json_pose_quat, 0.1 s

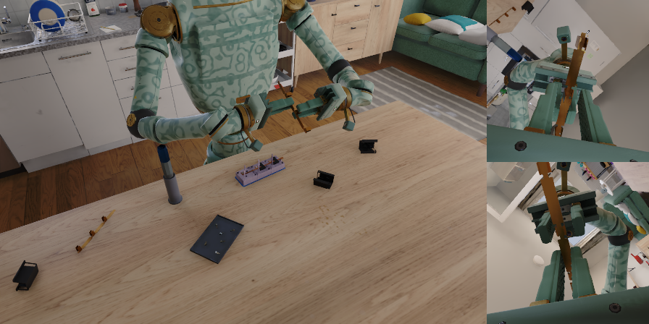R 467 -12 1088, 0 100 0, -51 0 -86, 10. L 494 9 1071, -1 -100 0, 51 0 86, 26. Base. Camera 1122 -447 1517, -71 31 -63, 44 90 -5
{"right": {"position": [0.467, -0.012, 1.088], "rotation": [0.683, -0.681, 0.188, 0.186], "gripper": 0.010}, "left": {"position": [0.494, 0.009, 1.071], "rotation": [0.683, 0.681, 0.183, -0.189], "gripper": 0.026}, "base": [0.000, 0.000, 0.000]}

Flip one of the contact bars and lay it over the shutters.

{"right": {"position": [0.466, -0.032, 1.083], "rotation": [0.672, -0.688, 0.203, 0.183], "gripper": 0.000}, "left": {"position": [0.494, 0.015, 1.072]}}
